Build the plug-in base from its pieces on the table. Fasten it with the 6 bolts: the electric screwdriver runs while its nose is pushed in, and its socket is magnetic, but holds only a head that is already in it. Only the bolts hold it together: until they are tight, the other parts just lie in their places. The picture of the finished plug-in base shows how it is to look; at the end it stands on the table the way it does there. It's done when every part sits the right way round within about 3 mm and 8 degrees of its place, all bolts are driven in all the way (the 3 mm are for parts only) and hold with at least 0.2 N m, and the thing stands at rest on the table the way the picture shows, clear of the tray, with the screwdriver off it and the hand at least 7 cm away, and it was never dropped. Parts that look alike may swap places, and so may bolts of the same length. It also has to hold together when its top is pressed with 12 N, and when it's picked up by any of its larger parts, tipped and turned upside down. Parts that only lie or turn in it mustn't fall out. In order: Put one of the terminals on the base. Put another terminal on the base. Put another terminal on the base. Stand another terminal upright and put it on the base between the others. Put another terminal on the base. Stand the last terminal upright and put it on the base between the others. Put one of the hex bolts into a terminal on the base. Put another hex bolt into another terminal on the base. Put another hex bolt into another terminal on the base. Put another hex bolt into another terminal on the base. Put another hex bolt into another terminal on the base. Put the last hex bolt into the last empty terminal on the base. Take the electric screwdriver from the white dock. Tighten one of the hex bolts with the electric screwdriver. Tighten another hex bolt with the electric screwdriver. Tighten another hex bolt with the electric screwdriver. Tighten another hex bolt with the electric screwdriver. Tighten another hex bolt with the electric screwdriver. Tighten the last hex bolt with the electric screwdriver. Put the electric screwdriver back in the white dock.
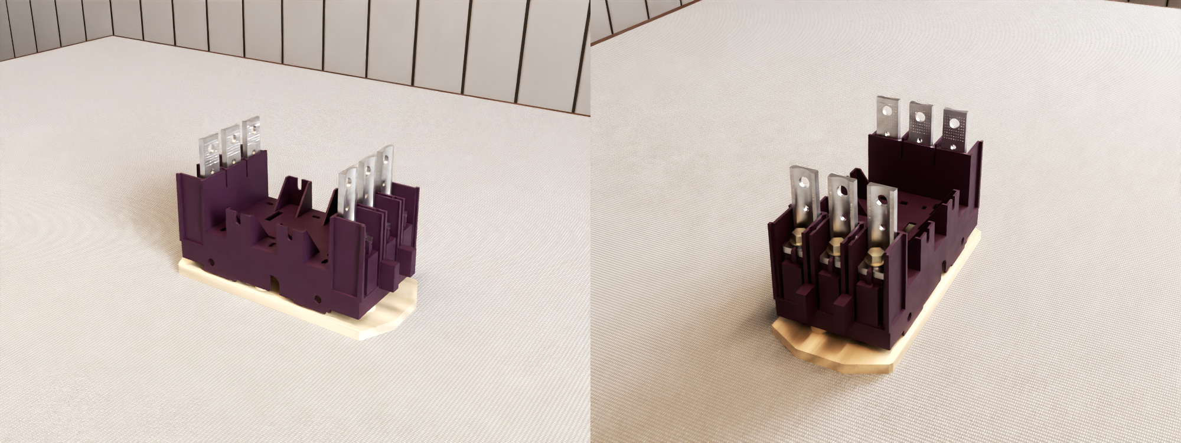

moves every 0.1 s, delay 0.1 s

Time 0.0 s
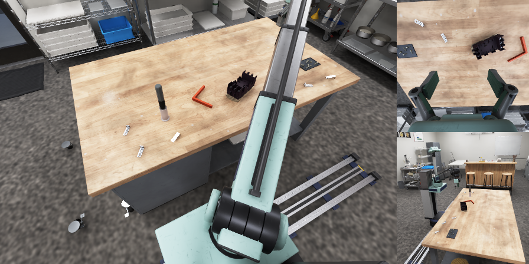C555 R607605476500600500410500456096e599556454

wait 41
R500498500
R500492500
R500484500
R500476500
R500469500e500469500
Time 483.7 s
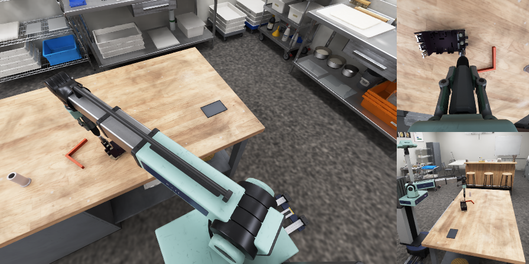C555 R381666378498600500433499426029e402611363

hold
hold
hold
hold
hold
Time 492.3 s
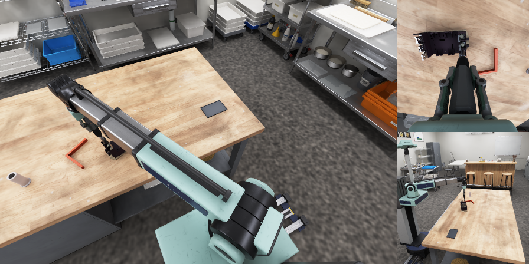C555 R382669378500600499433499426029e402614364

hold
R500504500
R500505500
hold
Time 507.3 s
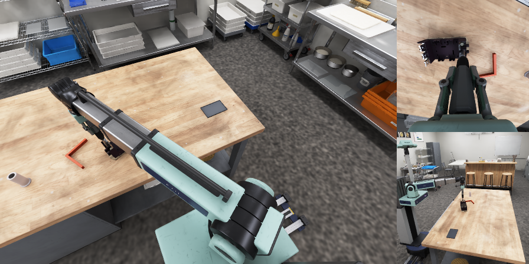C555 R387668373500600500433500426029e406613359

hold
R500505500
hold
hold
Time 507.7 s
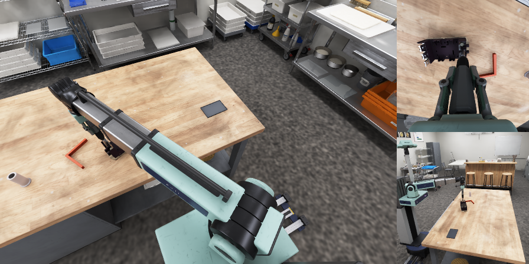C555 R387669374500600499433500426029e406613359

R500505500
hold
hold
hold
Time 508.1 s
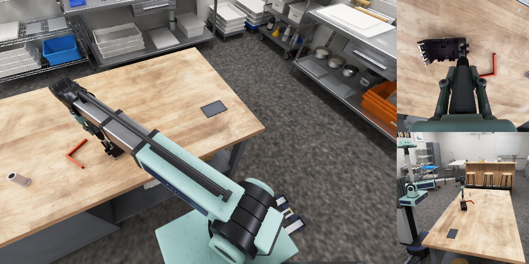C555 R387669374500600499433500426029e406614359

R500505500
hold
hold
hold
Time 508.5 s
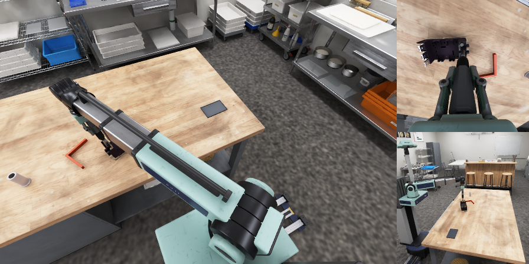C555 R387669374500600499433500426029e406614359

R500505499
hold
hold
R500504500
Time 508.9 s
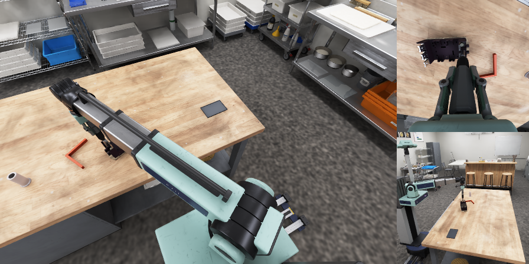C555 R387670373500600500433500426029e406614359

R500505500
hold
hold
hold
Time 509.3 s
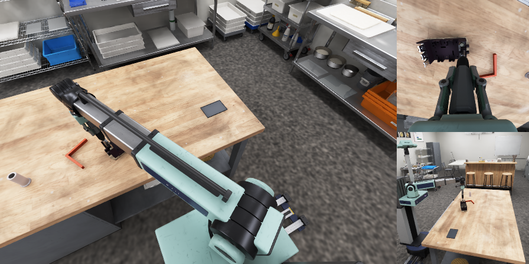C555 R387670374500600499433500425029e406615359

R500505500
hold
hold
R500505500
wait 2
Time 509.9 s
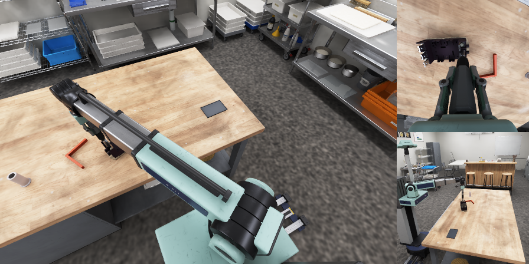C554 R385669372500600500433500425029e405614357

hold
R500506500
hold
hold
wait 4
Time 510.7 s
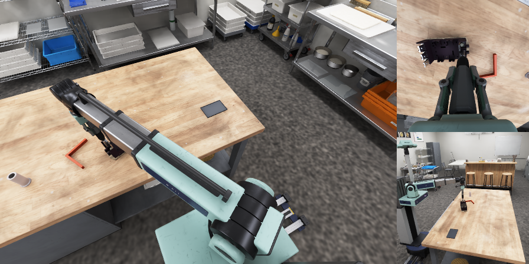C554 R385669372500600500433500425029e405614358

hold
hold
hold
hold
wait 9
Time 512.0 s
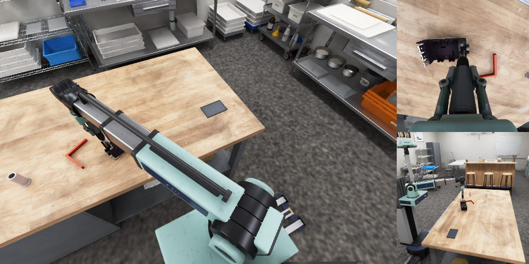C554 R385669372500600500433500425029e405614358

hold
R501502501498500500500
R501499502497500501500
R501496502
R501495501
R500495500
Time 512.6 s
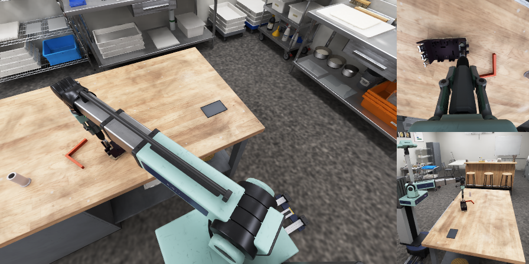C555 R387669374500600498433498426029e407614361

R500493500
R500492499
hold
hold
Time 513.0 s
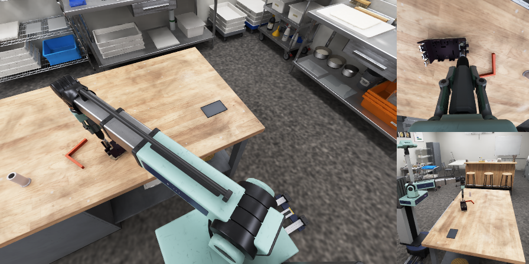C555 R387667374500600497433497426029e407612361

hold
hold
hold
hold
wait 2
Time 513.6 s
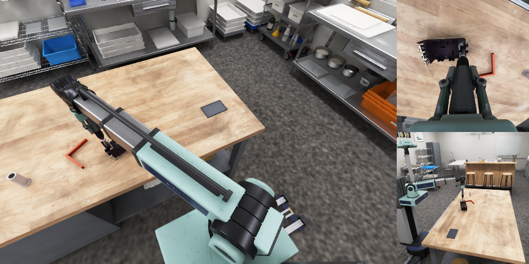C555 R387667374500600497433497426029e407612361

hold
hold
hold
hold
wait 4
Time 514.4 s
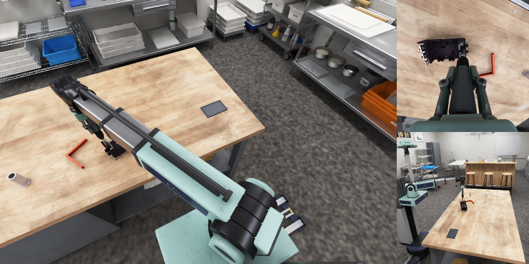C555 R387667374500600497433497426029e407612361

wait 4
R500498500
R500496499501500500500
R501492497
R502488494502500499500
R506488490
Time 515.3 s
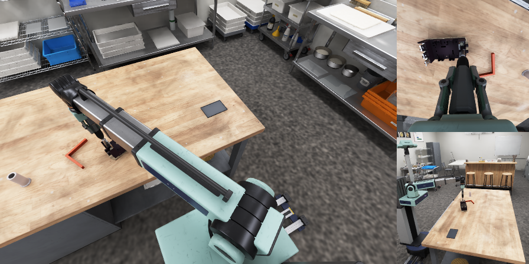C555 R387666374500600498433498426029e407611360

R511492487
R513499487
R511505491
R507508496
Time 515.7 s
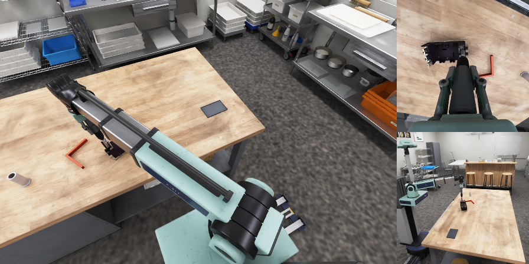C555 R390664370500600499433499426029e410609356

R503507499
R501504500
R499502498
hold
